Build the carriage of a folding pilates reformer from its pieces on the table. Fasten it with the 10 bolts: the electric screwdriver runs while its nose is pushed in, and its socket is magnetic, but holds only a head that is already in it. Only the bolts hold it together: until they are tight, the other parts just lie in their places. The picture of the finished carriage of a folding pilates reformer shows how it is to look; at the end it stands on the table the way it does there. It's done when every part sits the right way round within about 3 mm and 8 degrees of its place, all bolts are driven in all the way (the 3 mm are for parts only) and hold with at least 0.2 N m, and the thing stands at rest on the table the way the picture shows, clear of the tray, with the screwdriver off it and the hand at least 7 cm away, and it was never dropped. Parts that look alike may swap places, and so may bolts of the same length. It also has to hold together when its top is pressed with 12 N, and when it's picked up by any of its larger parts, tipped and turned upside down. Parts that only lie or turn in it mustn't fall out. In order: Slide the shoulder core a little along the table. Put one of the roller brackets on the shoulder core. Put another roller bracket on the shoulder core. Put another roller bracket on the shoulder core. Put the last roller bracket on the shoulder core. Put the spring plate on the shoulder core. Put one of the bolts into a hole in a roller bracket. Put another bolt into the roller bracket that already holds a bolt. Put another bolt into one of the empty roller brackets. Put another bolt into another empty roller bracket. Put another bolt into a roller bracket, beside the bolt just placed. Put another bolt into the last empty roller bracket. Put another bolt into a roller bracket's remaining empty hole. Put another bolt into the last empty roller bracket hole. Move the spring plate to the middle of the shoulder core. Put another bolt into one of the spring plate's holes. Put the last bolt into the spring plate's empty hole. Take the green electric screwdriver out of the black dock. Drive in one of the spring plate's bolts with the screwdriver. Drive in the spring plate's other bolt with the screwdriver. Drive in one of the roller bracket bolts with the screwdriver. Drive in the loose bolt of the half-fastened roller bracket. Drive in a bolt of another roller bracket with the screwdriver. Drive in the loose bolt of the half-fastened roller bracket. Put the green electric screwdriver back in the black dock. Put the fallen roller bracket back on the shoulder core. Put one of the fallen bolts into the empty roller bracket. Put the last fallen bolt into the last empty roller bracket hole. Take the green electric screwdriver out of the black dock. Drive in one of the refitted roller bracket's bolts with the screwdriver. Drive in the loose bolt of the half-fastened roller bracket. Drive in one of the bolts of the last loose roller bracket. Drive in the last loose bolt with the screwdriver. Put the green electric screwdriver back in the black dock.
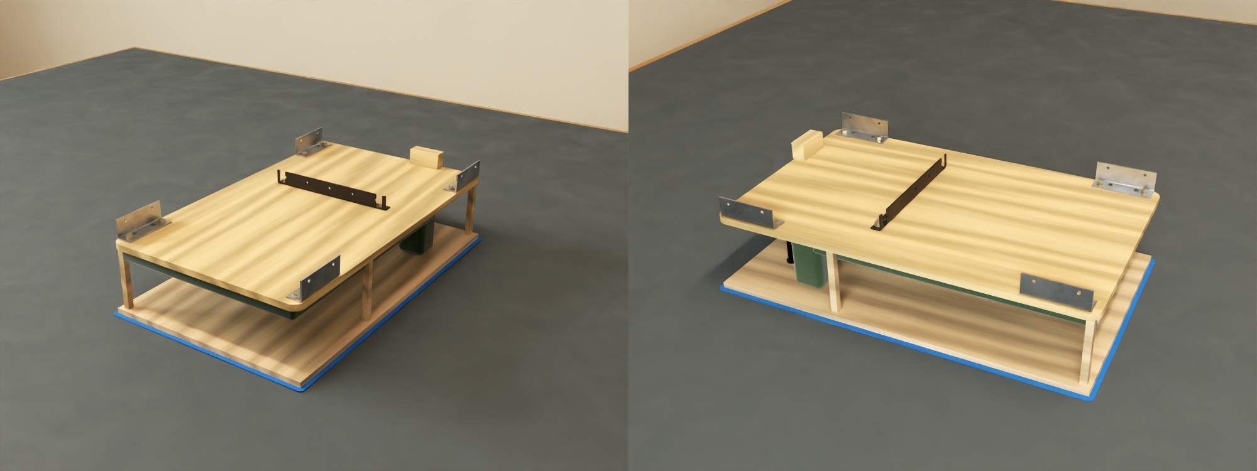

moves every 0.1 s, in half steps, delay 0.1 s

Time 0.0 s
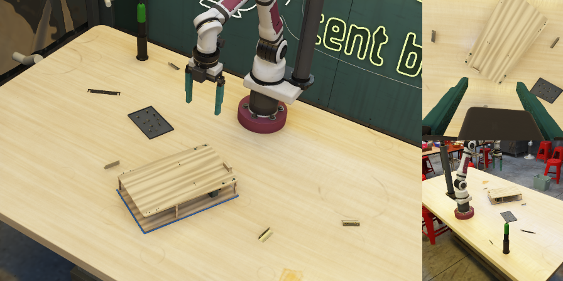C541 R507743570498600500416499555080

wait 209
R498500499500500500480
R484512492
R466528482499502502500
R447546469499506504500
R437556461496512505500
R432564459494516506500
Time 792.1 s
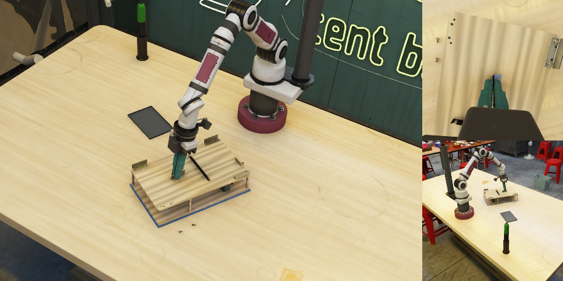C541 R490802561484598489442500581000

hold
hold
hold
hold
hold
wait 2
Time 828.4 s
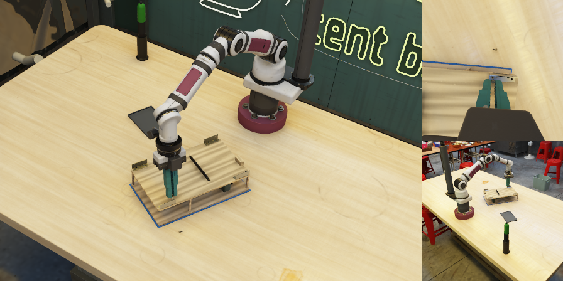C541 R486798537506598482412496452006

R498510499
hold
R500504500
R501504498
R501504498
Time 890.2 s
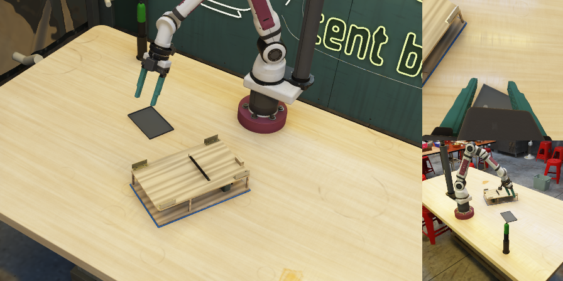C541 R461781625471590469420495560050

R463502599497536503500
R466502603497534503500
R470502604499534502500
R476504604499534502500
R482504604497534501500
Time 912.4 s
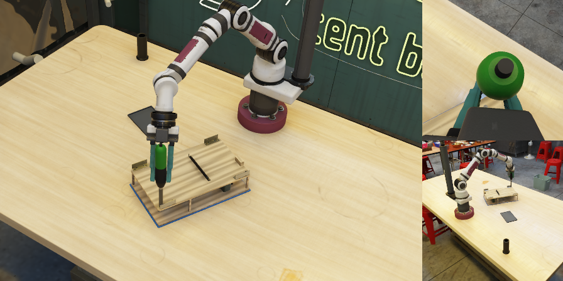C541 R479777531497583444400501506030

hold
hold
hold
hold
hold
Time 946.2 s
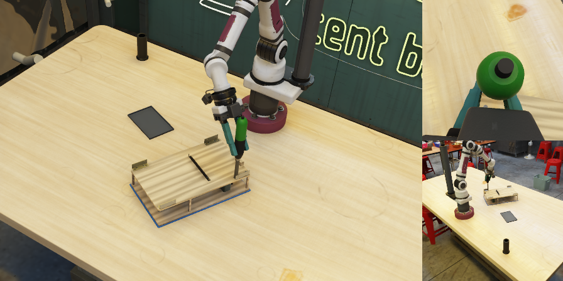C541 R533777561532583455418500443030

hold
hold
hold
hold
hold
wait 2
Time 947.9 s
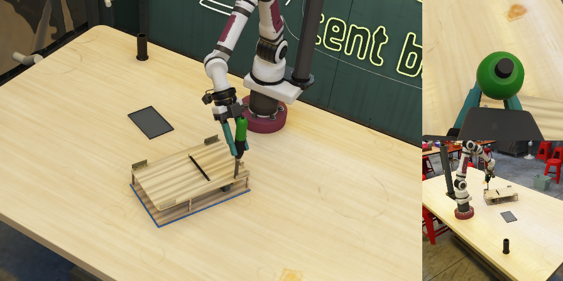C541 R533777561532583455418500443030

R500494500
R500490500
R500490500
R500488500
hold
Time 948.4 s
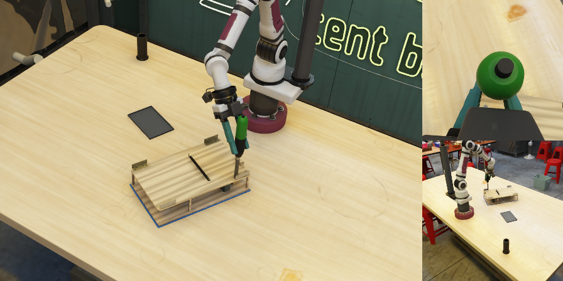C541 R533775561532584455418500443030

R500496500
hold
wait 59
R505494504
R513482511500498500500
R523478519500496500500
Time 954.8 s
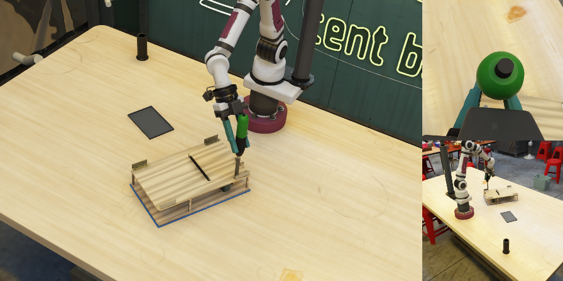C541 R534774561531584455418500443030

R532484524501494498500
R532496524499494497500
R521502518
R511504510
R505502504
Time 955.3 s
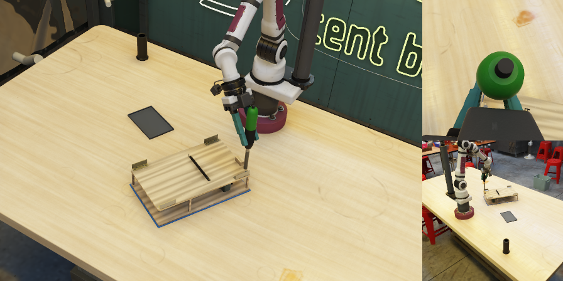C541 R540772566534583456420500440030

hold
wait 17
R500500500
R501502496
R502502494
R502502494
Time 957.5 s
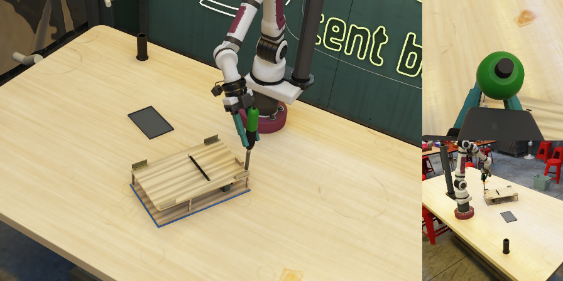C541 R541773566534583456420501440030

R501502496
R500504500
R499506502
R498506499
R498504499
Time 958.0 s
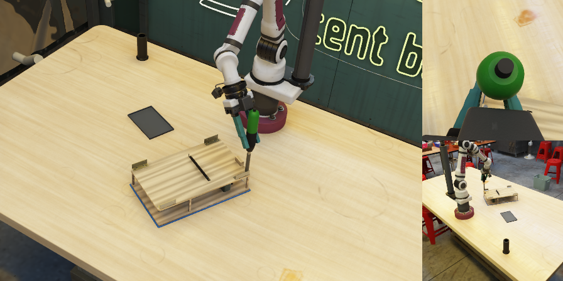C541 R541774566534583456420501440030

R500504500
hold
R500502500
R501502498
R501500498
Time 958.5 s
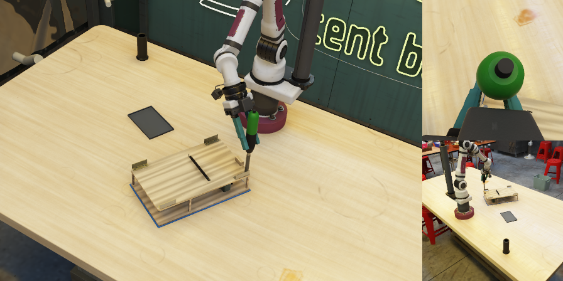C541 R541775565534583456420500440030

R501500496
R499500496500500500500
hold
hold
R501498498
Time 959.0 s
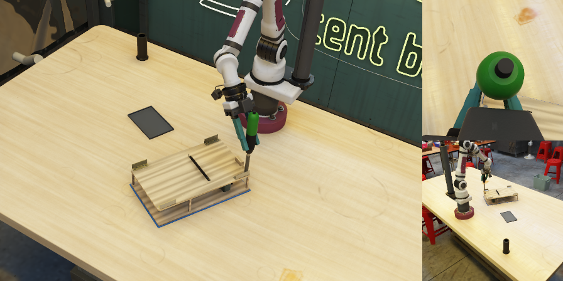C541 R541775565533584457420501440030

R501496498
R501494498
R501492498
R501492498
hold
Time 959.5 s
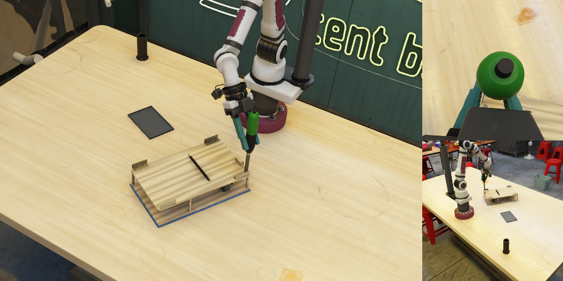C541 R541774565533584457420500440030

hold
hold
hold
hold
R501496498
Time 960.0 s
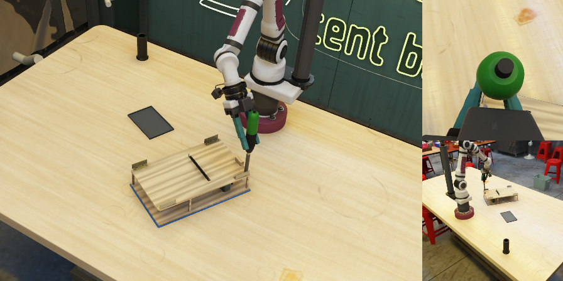C541 R541774565533584457420500440030

R501494498
R501492498
R501492498
R502492501
R501492504
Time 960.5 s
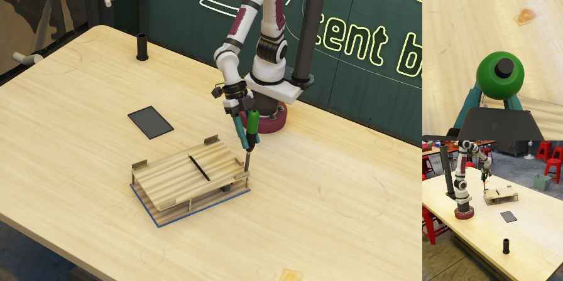C541 R541773565533584457420501440030

R500494506
R499496508
R500496506
hold
hold
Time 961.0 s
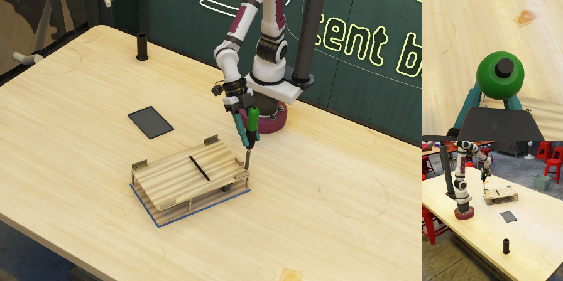C541 R541772566534583456420500440030

hold
hold
hold
hold
hold
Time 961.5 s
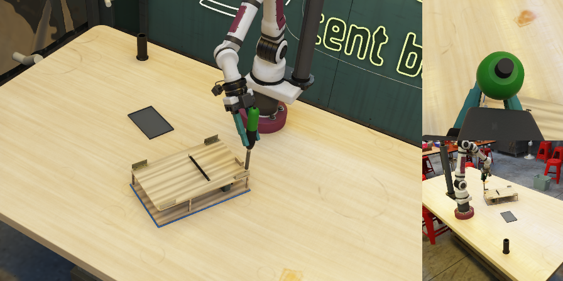C541 R541772566534583456420500440030

hold
hold
hold
hold
hold
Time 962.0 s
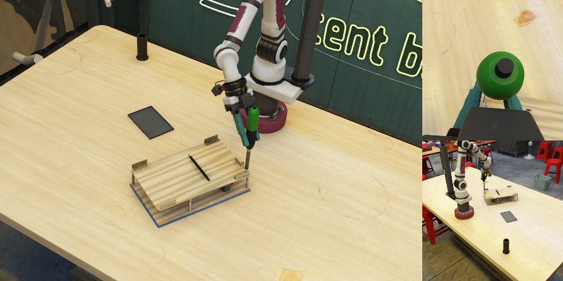C541 R541772566534583456420500440030

hold
hold
hold
hold
hold
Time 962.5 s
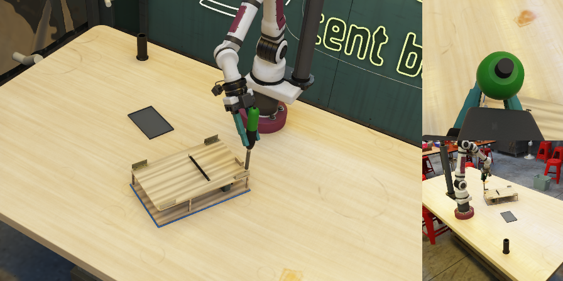C541 R541772566534583456420500440030

hold
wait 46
R497494501499502497500
R490486505495506490500
R478488509492512480500
R464498513490518469500
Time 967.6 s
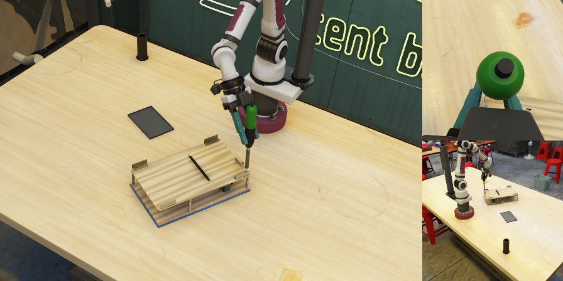C541 R540771567535582454419502441030

R459506513489520466500
R467510510489516471500
R478510507494512481500
R488510504498506489500
R495508502499502496500
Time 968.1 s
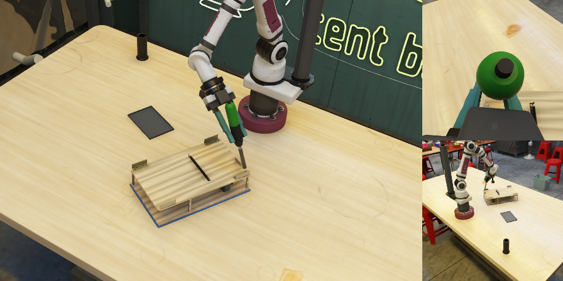C541 R532773570547566441414519452030

R497504501
hold
hold
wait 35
R500502500499496497500
R500506500497490497500
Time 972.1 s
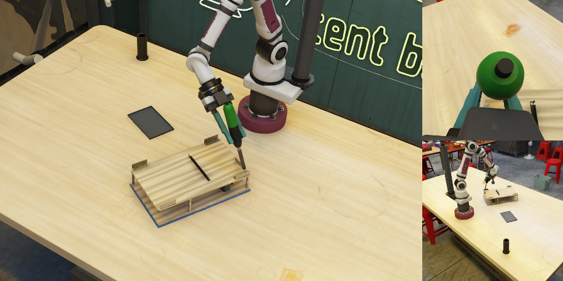C541 R531774570548565441414520453030

R501508498496490499500
R501508498
R503506499500500500500
R503504499
hold
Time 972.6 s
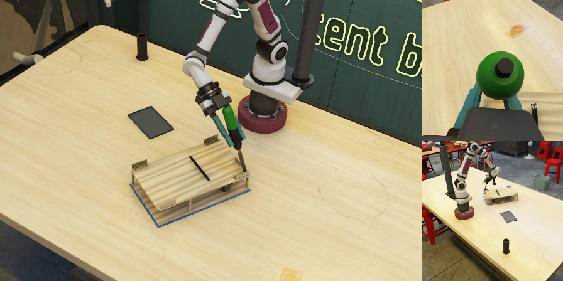C541 R531776570552563442417520448030

hold
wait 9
R499498502500502500500
R499498502500504500500
hold
hold
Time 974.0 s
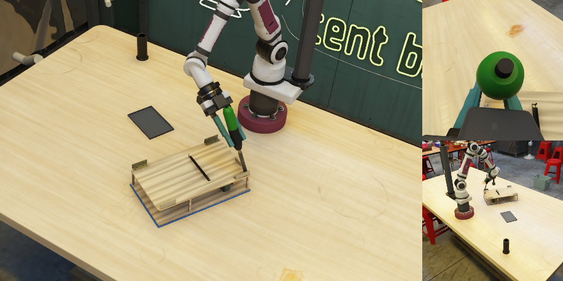C541 R532776570551563442416521450030

hold
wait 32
R500502500
R503508499
R503508499
hold
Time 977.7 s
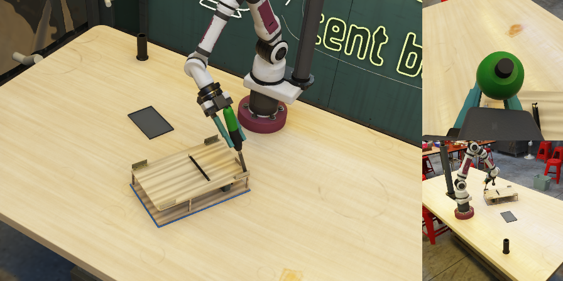C541 R532777570550564442416521450030

R507502498501500503500
R512500496505502510500
R517498493507502515500
R517498493507502517500
R517498493507504515500
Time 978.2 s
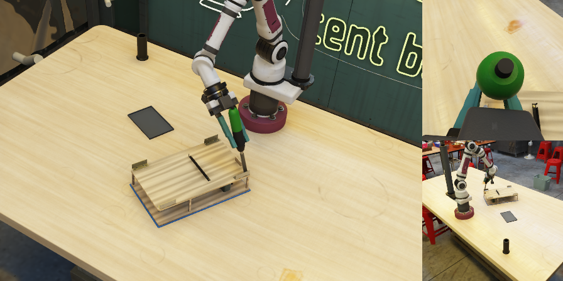C541 R534777569544570444414516452030

R518498491507504515500
R520500492507502517500
R519500494507502517500
R517500493507504515500
R517500493507504515500
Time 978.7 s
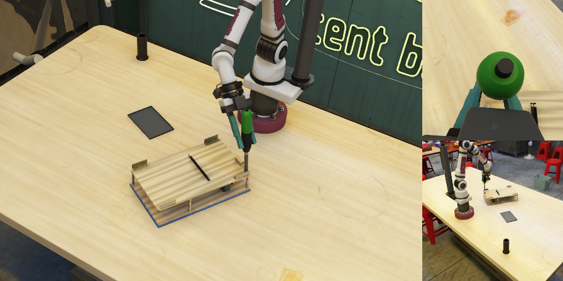C541 R539775567531579447411505455030

R513500494506502513500
hold
hold
hold
hold
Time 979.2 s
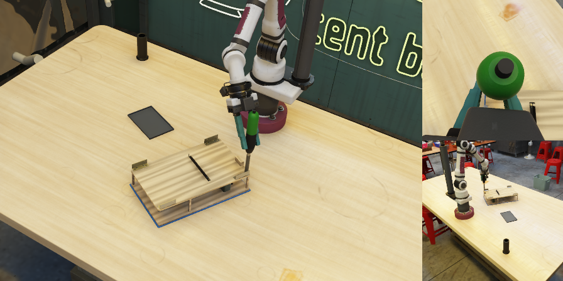C541 R541775566524583450410500457030

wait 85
R501502498502500501500
hold
hold
R500504500
hold
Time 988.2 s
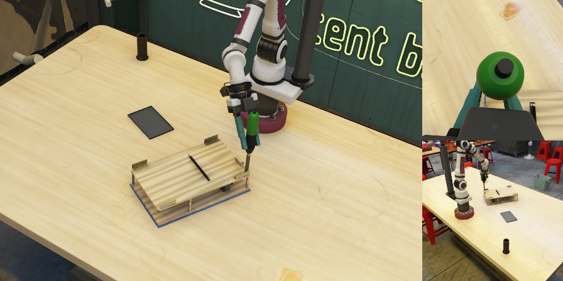C541 R541775566524583450410500457030

hold
hold
hold
hold
hold
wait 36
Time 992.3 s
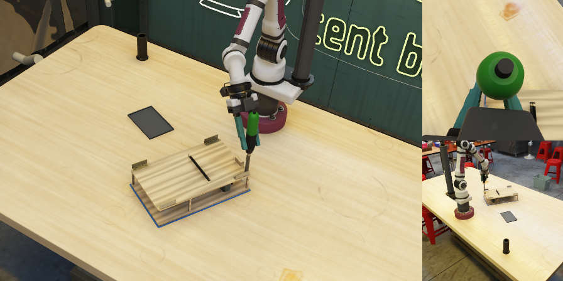C541 R541775566524583450410500457030

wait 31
R500506500
hold
hold
R500504500
hold
hold
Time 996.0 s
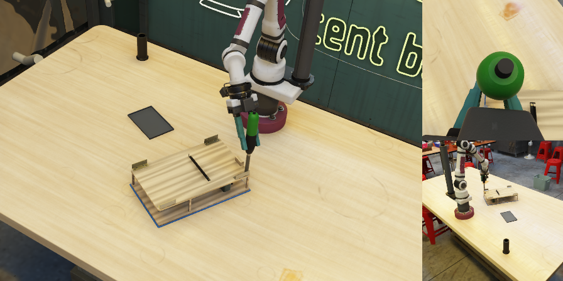C541 R541776566524583450410501457030

hold
hold
hold
hold
hold
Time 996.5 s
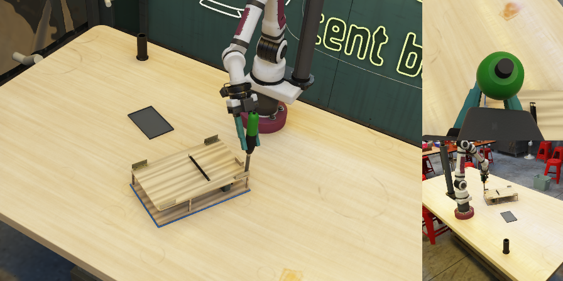C541 R541776566524583450410501457030

hold
hold
hold
hold
hold
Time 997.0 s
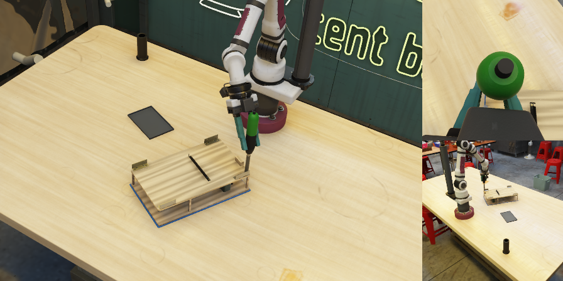C541 R541776566524583450410501457030

R500506500
hold
hold
hold
hold
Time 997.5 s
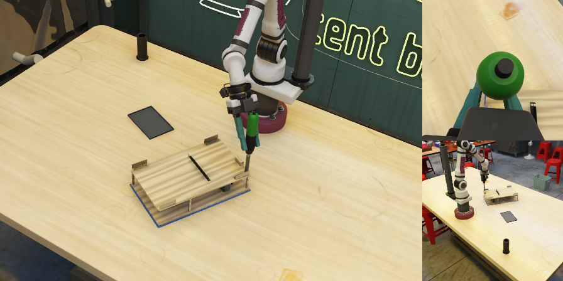C541 R541776566524583450410501457030

R500506500
hold
hold
hold
hold
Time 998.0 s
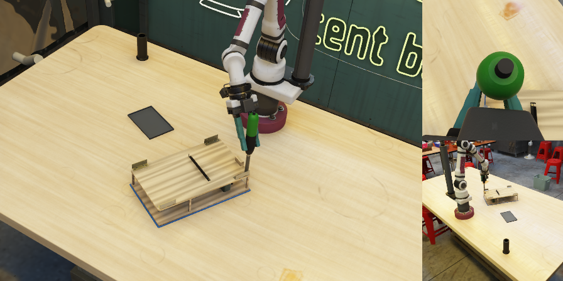C541 R541776566524583450410501457030

hold
hold
hold
hold
R500506500
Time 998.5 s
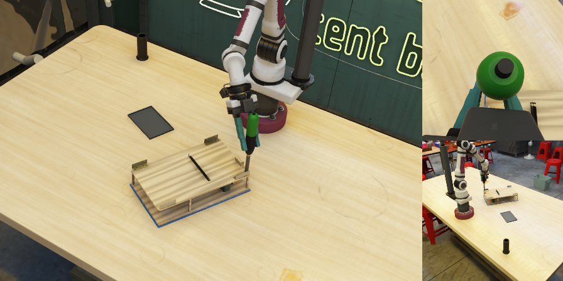C541 R541776566524583450410501457030

hold
hold
hold
hold
hold
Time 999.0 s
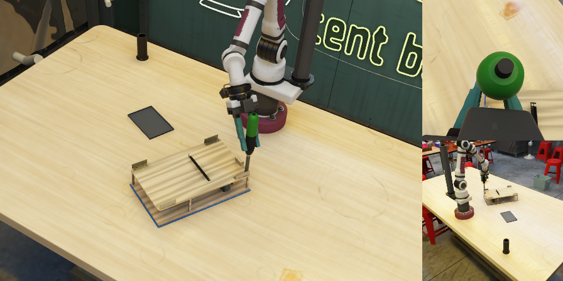C541 R541777566524583450410501457030

hold
R500506500
hold
hold
hold
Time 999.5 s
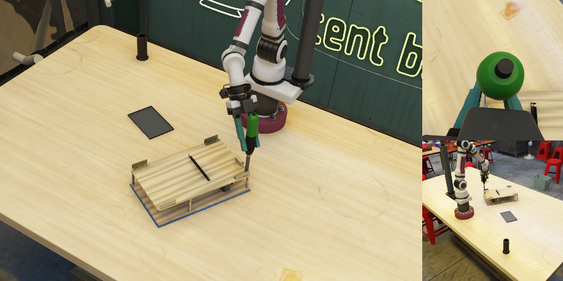C541 R541777566525583450410501456030

hold
hold
hold
hold
hold
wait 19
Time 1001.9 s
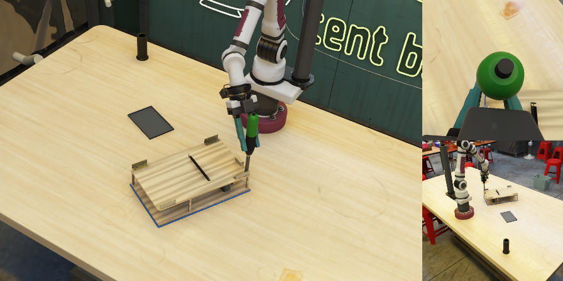C541 R541777566524583450410501457030

hold
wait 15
R500502500
R500498500
R500494500
R500492500
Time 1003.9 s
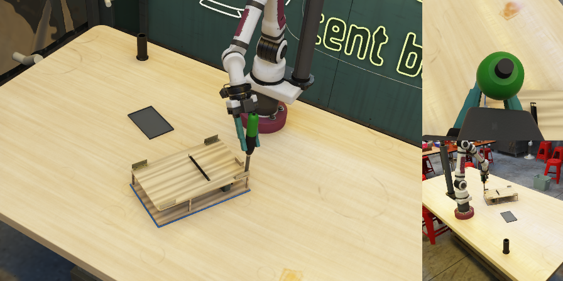C541 R541776566524583450410501457030

R500490500
R500488500
R500492500
hold
hold
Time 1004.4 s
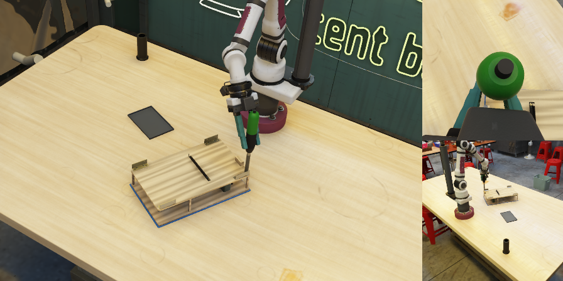C541 R541775566524584451410500457030

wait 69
R494488511
R485474524
R473468546502504501500
R462470567504506499500
R455474580507510498500
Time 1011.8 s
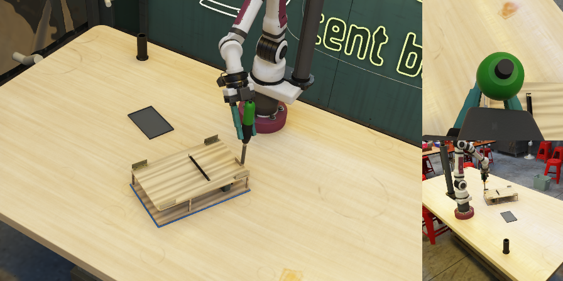C541 R537770573523584450409500458030

R450478582509516499500
R448482581513522498500
R447484579515526499500
R445486578517530500500
R445488578518534498500
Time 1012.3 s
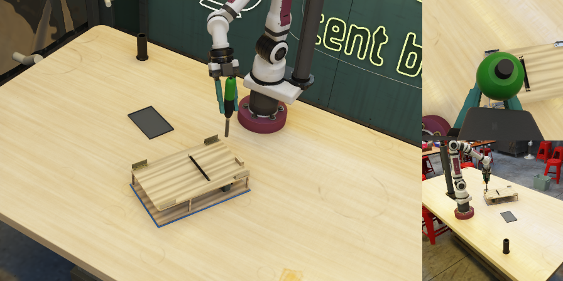C541 R524764594516587454403505475030

R443492577517538500500
R442494579517540500500
R443494584515538501500
R442496586515538501500
R442498586514540503500
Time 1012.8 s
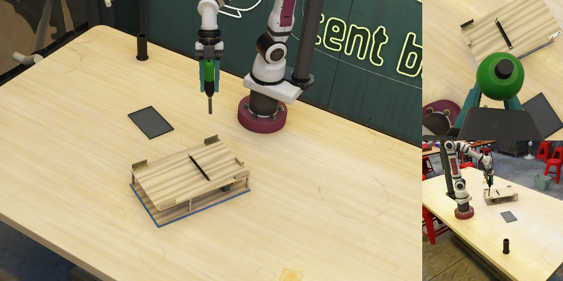C541 R510762615503592461401507509030

R442498586514540503500
R443496590511540504500
R442496594509542505500
R442498594509542505500
R443498595509540505500
